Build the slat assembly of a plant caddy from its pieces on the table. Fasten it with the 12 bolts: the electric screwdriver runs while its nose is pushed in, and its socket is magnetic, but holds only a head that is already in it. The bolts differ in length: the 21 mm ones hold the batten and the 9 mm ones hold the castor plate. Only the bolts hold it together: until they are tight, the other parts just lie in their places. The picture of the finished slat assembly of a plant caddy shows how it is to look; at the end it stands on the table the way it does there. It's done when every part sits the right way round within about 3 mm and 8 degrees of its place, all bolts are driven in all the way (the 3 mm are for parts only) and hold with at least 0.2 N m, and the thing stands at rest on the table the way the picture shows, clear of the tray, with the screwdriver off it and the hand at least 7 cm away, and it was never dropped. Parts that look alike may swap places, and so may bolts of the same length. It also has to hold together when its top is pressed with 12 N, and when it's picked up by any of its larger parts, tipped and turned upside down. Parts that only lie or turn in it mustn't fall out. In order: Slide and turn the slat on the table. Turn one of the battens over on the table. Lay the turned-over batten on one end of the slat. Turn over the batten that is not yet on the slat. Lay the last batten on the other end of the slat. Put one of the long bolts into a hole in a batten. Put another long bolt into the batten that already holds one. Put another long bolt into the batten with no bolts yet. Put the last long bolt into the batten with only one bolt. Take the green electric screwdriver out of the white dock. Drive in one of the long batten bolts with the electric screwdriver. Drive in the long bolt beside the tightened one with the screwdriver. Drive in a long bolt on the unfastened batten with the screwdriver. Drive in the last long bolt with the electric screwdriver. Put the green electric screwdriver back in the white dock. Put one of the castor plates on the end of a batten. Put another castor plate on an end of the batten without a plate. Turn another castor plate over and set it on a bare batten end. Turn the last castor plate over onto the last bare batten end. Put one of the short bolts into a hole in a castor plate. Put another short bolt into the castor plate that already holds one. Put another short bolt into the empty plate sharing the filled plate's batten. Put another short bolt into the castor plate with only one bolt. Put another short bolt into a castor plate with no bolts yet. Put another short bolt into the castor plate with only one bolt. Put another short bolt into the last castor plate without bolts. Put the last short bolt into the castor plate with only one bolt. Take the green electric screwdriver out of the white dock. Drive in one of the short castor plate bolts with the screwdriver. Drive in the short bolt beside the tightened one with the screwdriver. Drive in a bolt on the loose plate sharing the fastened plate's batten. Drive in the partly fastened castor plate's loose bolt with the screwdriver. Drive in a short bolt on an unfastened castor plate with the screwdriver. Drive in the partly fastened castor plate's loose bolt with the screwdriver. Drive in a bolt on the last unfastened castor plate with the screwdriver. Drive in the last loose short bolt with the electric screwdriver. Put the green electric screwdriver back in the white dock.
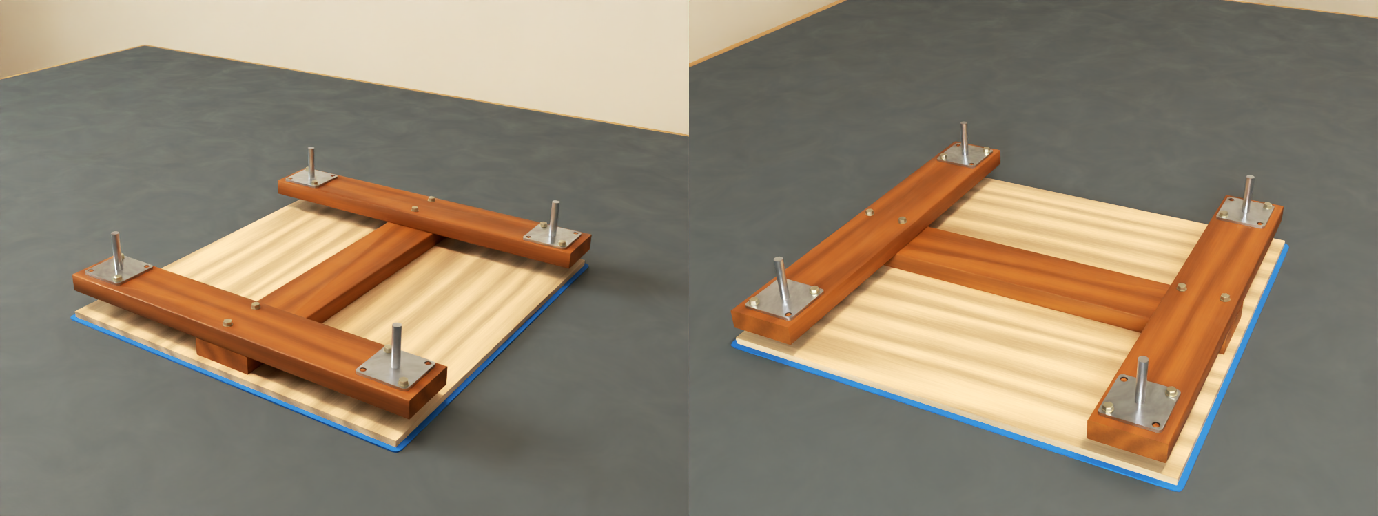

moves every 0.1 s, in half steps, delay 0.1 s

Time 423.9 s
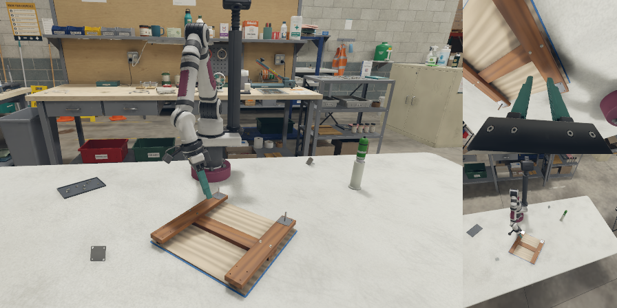C521 R483613444529596495471514595030

R476500474498534490500
R476500481498536490500
R474500485498536490500
R475500487500534490500
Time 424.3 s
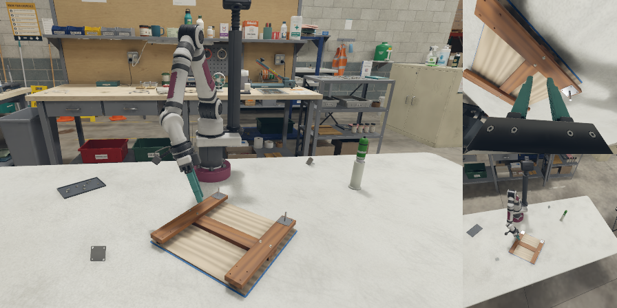C521 R477613438534593484501517599030

R474502485500534490500
R472502481498534490500
R469502478498534490500
R466502474498536490500
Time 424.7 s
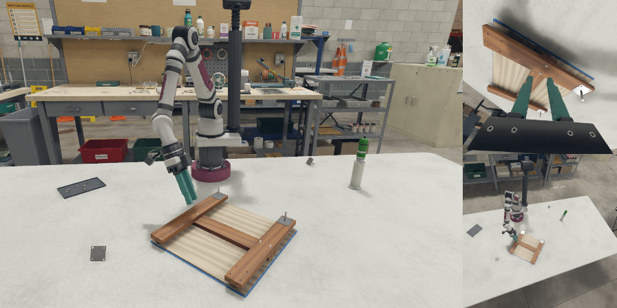C521 R471613434536590474528516595030

R463500471498536490500
R463502469496534491500
R462504467496534491500
R459504468496536491500
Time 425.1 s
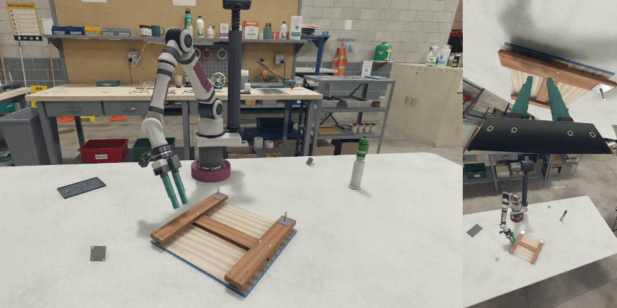C521 R464614429535587464550515585030

R455506469496536491500
R453506469494536491500
R450506467494536491500
R449506470494534491500
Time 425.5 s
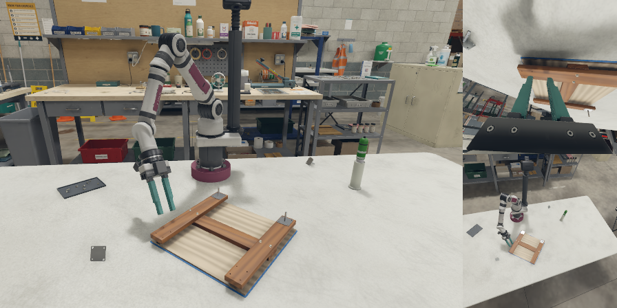C521 R455615422531583453572512568030

R445506471494534491500
R442508469494536491500
R441508470492536491500
R439506470492536491500
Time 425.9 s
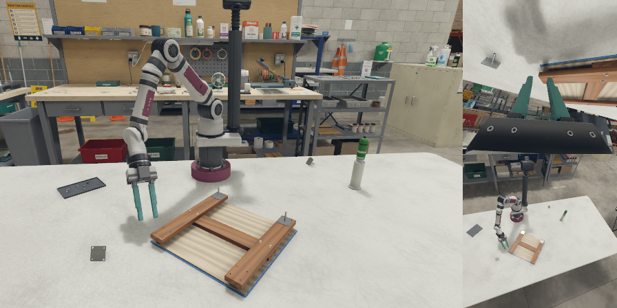C521 R441617414522578441590507544030

R435506471492536493500
R431508472492536493500
R433510473491534494500
R441514473491530496500
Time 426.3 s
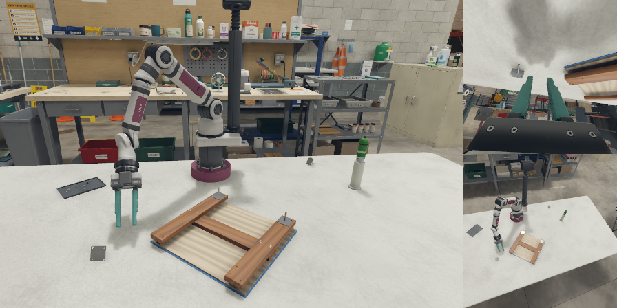C521 R429618409512574434598503522030

R452516475493524497500
R466516476495516497500
R481514477498510498500
R492512483
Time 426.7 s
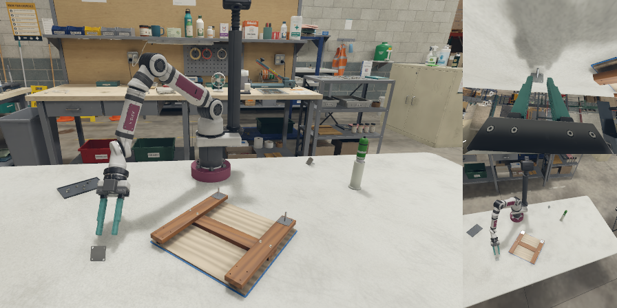C521 R419622404503570429600500504030

R498510492
R499504496
hold
hold
